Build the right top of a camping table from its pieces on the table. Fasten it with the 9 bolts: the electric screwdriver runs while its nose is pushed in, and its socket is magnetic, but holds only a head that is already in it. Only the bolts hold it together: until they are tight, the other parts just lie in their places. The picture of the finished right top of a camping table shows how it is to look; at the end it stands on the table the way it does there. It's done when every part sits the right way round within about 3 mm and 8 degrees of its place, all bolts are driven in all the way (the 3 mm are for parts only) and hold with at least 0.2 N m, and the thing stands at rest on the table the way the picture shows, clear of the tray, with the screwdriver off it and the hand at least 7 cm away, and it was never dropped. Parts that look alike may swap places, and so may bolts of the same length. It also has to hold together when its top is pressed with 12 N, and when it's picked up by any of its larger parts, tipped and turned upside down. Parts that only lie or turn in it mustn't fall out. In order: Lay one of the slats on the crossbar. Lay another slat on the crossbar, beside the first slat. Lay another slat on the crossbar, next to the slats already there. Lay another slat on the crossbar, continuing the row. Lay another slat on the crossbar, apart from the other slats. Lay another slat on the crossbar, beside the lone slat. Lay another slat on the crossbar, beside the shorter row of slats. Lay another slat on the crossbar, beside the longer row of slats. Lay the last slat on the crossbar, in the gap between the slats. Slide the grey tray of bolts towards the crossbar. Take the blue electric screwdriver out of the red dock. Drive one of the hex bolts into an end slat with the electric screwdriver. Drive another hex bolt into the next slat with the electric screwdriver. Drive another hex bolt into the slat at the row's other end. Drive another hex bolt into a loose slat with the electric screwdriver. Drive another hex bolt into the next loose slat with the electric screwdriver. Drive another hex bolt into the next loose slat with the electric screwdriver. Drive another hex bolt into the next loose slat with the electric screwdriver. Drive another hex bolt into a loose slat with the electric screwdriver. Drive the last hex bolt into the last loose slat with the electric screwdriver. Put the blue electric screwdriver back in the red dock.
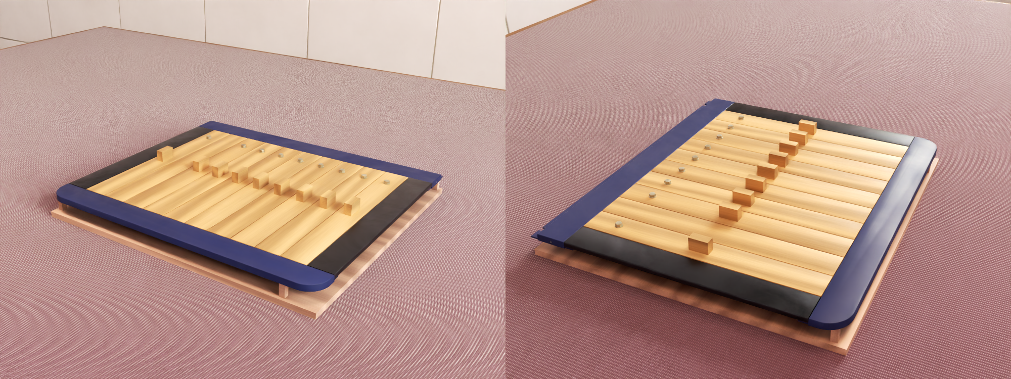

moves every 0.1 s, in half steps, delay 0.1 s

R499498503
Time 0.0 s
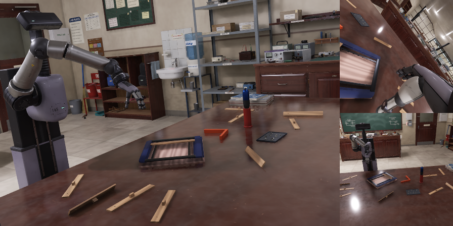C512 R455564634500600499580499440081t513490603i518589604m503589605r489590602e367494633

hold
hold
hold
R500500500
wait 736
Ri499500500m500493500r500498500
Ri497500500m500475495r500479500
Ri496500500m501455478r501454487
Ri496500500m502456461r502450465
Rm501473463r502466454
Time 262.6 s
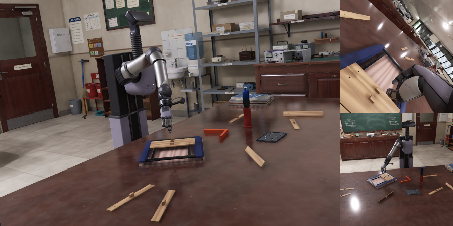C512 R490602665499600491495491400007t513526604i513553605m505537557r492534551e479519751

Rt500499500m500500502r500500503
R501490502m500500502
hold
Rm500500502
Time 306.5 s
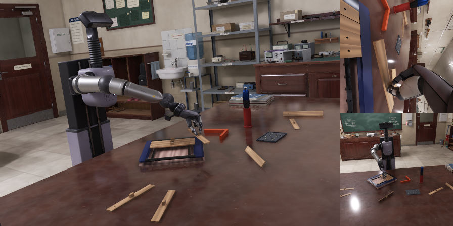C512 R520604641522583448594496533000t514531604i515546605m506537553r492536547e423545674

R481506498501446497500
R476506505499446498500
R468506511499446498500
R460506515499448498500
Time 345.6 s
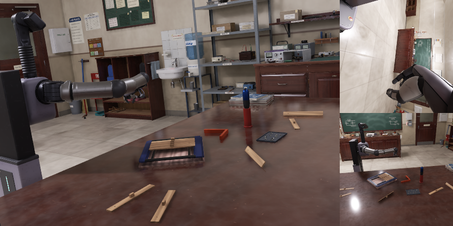C512 R435583776499578562400494506007t512525604i513554605m506536562r492534555e431551683

E339496
E349496
E367496
E392497
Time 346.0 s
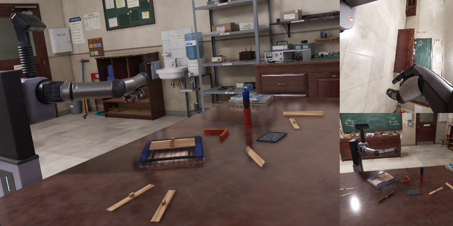C512 R435583776499578562400494506007t512525604i513554605m506536562r492534555e431551683

E422498
E454499
hold
hold
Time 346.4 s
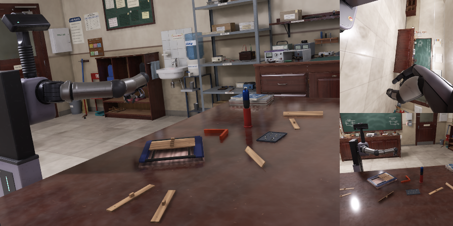C512 R435583776499578562400494506007t512525604i513554605m506536562r492534555e431551683

hold
hold
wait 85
R504498488500504500500
R513500471500510500500
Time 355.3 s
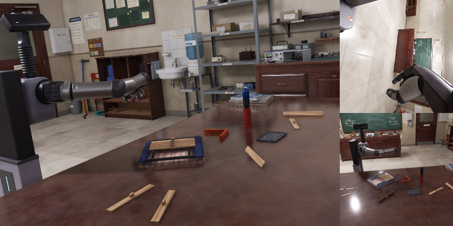C512 R435583776499578562400494506007t512525604i513554605m506536562r492534555e431551683

R530502442498522501500
R546502414498534501500
R558500395498542501500
R563498384497546502500
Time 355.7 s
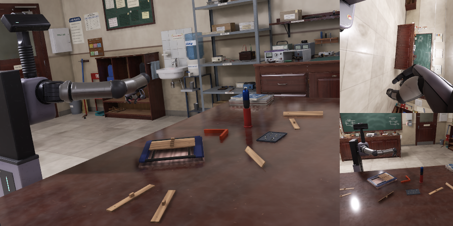C512 R439584769505579562402494516007t512525604i513554605m506536562r492534555e432550674

R563498380497548502500
R564498379497550502500
R564502374497550502500
R564502374498550504500
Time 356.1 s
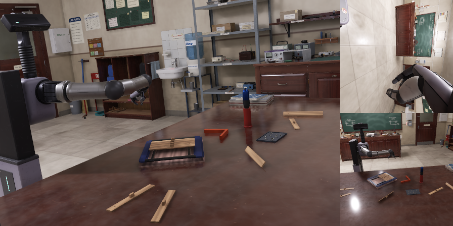C512 R450584749520580557409493542007t512525604i513554605m506536562r492534555e430548653

R564504374498552504500
R563508377498552504500
R561508381495552503500
R558510383496552505500
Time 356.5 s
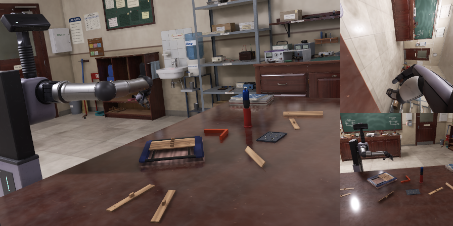C512 R461585729534581548425492566007t512525604i513554605m506536562r492534555e424546635

R554510385496552505500
R554512388498552504500e452484440
R551512392498552504500
R551516394496552505500
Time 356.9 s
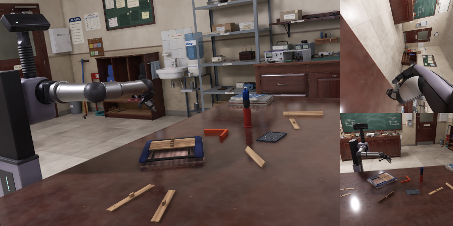C512 R470586710544583535447492585007t512525604i513554605m506536562r492534555e416544624

R545516398496552505500
R543516401496552505500e463482466
R538518404498550504500
R533518408498552504500
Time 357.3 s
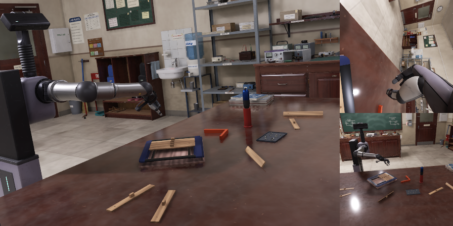C512 R478589693550584520474492596007t512525604i513554605m506536562r492534555e409542617

R529520410498552504500
R526520412498552504500
R523520414498552504500e477468488
R519520416496552505500
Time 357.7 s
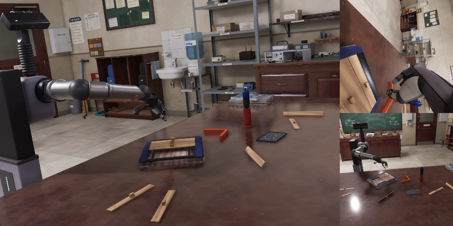C512 R483593678551586505503493600007t512525604i513554605m506536562r492534555e404539613

R516520415496552505500
R515518416498550504500
R511520414500552504500
R508522413500552504500
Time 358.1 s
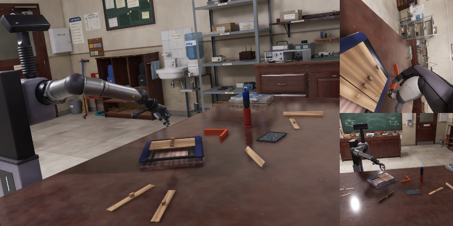C512 R486596664548587489531495595007t512525604i513554605m506536562r492534555e401532612

R503522412500552504500e499448514
R496520413500552504500
R492518414500552504500
R489518413500552504500
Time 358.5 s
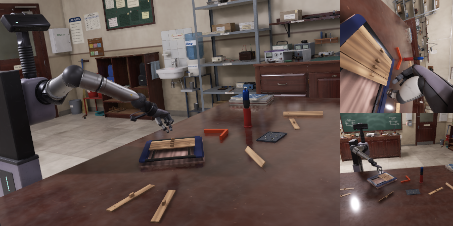C512 R487600649540588476557496582007t512525604i513554605m506536562r492534555e400524614

R488518411499552503500
R486518408499552503500
R482518405501552502500
R479516403501554502500
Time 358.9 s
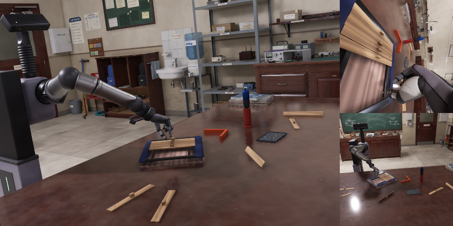C512 R485603635530589467578497563007t512525604i513554605m506536562r492534555e396527610

R474514399501554502500
R472512396502552503500
R470510392502552503500e477502488
R465510388503552501500
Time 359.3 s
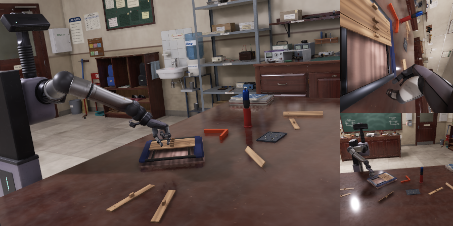C512 R481606618518590461593498537007t512525604i513554605m506536562r492534555e391529607

R462508387503552501500
R460506384503552501500
R456506382503552501500
R454506378503552501500e482498494
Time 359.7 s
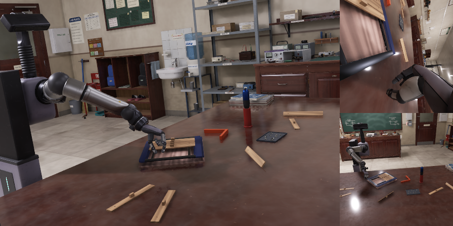C512 R476607600506591459600498509007t512525604i513554605m506536562r492534555e387530605

R452504375502552499500
R452502370502552499500
R450500367503552498500
R448500368503552498500
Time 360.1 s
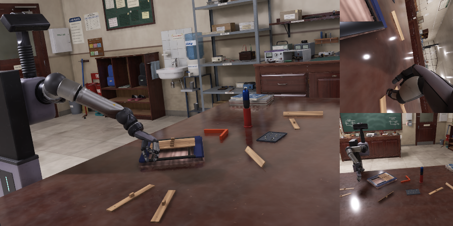C512 R468609580494592461598498480007t512525604i513554605m506536562r492534555e384530604

R448498368503552498500
R448500368503550498500
R449504374502548496500
R453510384501544497500
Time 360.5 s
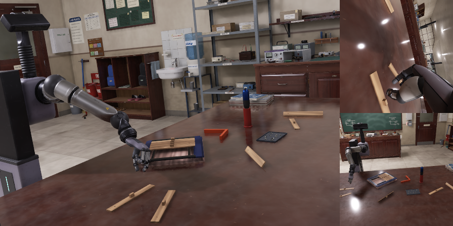C512 R460609558484593467588498453007t512525604i513554605m506536562r492534555e384532603

R464522417501532497500
R479534454
R491532485500508500500
hold
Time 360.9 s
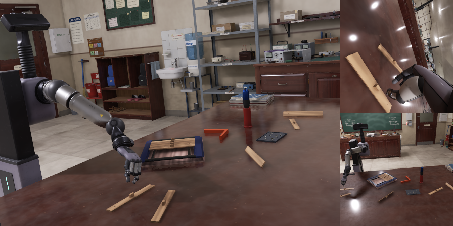C512 R454612542480594472577498436007t512525604i513554605m506536562r492534555e387538603

hold
hold
hold
hold
hold
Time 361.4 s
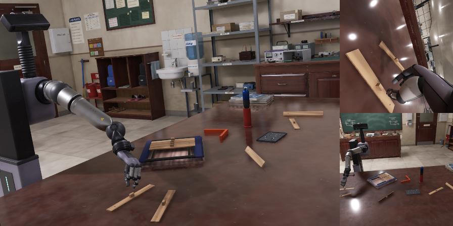C512 R453615542479594472576498435007t512525604i513554605m506536562r492534555e388540604

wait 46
R499504505
R497514507
R496526509497500499500
R495532508e504522500
R497534507
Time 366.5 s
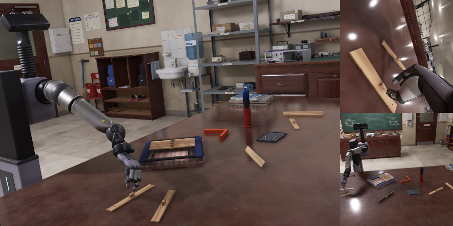C512 R453618542479594472576497435007t512525604i513554605m506536562r492534555e389540604

R497532507
R499526505
hold
hold
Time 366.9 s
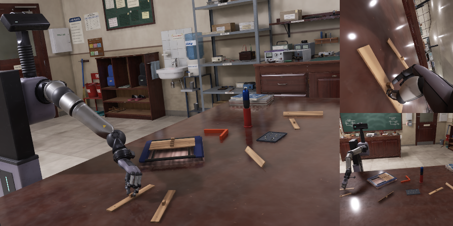C512 R453623543479593471576497435007t512525604i513554605m506536562r492534555e390544604

hold
hold
Rt500503500i500496500
hold
Rt500503500
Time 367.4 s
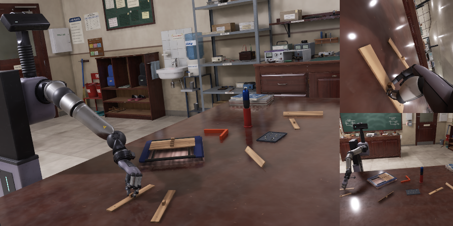C512 R453624543479593471576497435005t512526604i513552605m506536562r492534555e390544604

Rt500503500i500496500
Rt500503500i500496500
Ri500496500
Rt500503500
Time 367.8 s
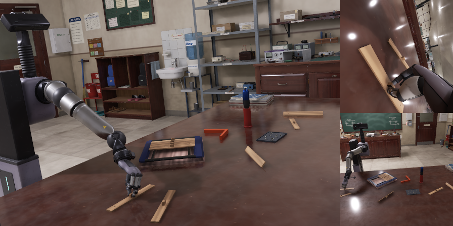C512 R453624543479593471576497435000t512530604i513548605m506536562r492534555e390544604

Ri501496498
Rt501507498i501492497m500500498r500500498
Rt501510496i502489496m500500497
Rr500500497
Rt501511496i502489496m500500497
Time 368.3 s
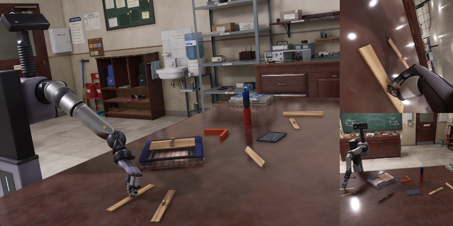C512 R453624543479593471576497435000t513531604i514547605m506536560r492534554e390544604

Rm500500497r500500498
Rr500500498
Rm500500497r500500498
Rr500500498
Rm500500497r500500498
Rr500501498
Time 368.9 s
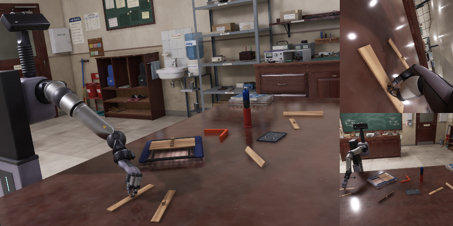C512 R453624543479593471576497435000t513531604i514546605m506537555r492534549e390544604

Rm500501498
R499492503r500501499
R499482503r500501499
R499466503
R497450502r500501499
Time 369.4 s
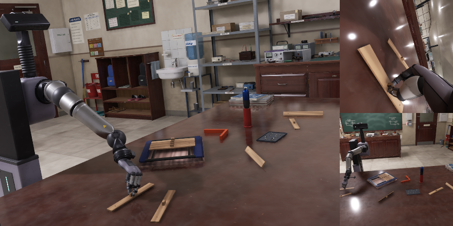C512 R453623543479593471576497435000t512531604i514546605m506538553r492535548e390544604

R499440503t502511496
R499442503
R500454504
hold
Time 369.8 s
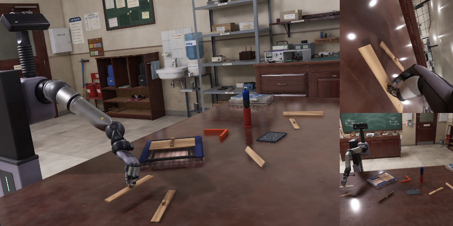C512 R453614543479593471576497435000t513531604i514546605m506538553r492536547e387538603

hold
hold
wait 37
Rt502511496
hold
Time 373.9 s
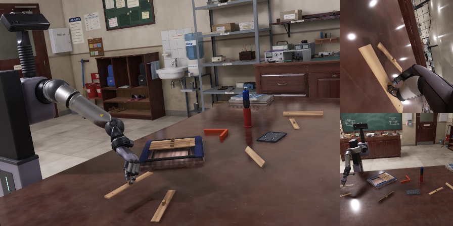C512 R453612543479593471576497435000t513531604i514546605m506538553r492536547e387537603

hold
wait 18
R499496503
R501486506500498500500
R503478512500492500500
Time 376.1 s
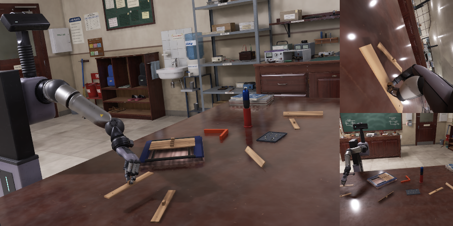C512 R453612543479593471576497435000t513531604i514546605m506538553r492536547e387537603

R509478530502480499500
R516486549502466499500
R521490562501456497500e471484494
R524494570501452497500
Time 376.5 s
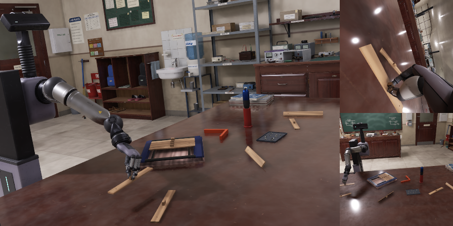C512 R454609547483594469583497445000t513531604i514546605m506538553r492536547e384534603

R523496573501450497500
R523498573502450499500
R523500573502450499500
R523502573502450499500
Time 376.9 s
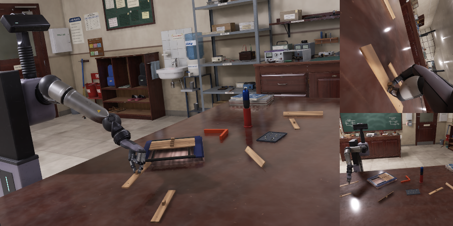C512 R458609558493594466595496470000t513531604i514546605m506538553r492536547e380531602

R525500572502450499500
R526498571501450497500
R524496570501450497500
R522498571501450497500
